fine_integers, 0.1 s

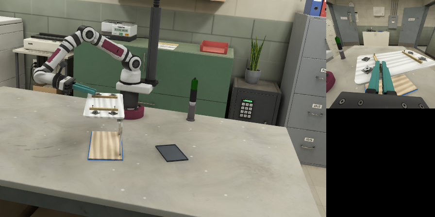R 360 -69 216, -1 99 -16, 100 -1 -7, 6. Camera 1778 473 669, -94 -15 -32, -19 98 9
36044,-6945,21628,-13627,-12697,-10726,596

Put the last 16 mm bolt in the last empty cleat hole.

36043,-6945,21329,-13632,-12695,-10723,0
